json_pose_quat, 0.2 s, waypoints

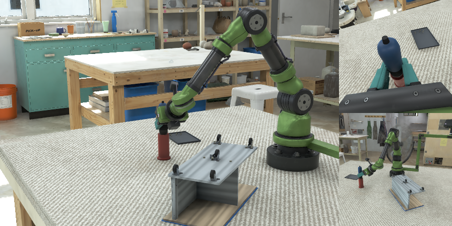R 341 -266 124, -12 -84 -53, -99 14 0, 32. Camera 1087 1149 540, -46 -85 -23, -88 48 -2
{"arm": {"position": [0.341, -0.266, 0.124], "rotation": [0.367, 0.572, -0.661, 0.318], "gripper": 0.032}}

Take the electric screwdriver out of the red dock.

{"arm": {"position": [0.341, -0.266, 0.127], "rotation": [0.362, 0.572, -0.663, 0.319], "gripper": 0.000}}
